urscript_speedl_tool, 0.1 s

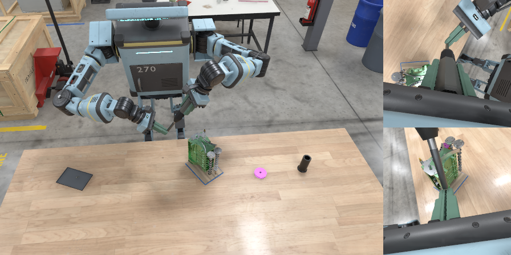R -124 929 872, 78 62 -7, -9 0 -100, 2. L -30 785 863, -50 87 5, -35 -25 90, 31. Base. Camera 1191, 0 72 69, 100 0 0

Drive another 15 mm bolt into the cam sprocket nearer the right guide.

speedl(in_tool([0.000, 0.000, 0.000, 0.00, 0.00, 0.00]), a=5) # right
rq_move(255) # right
speedl(in_tool([0.000, 0.000, 0.000, 0.00, 0.00, 0.00]), a=5) # left
rq_move(255) # left
set_base([0.000, 0.000, 0.00])
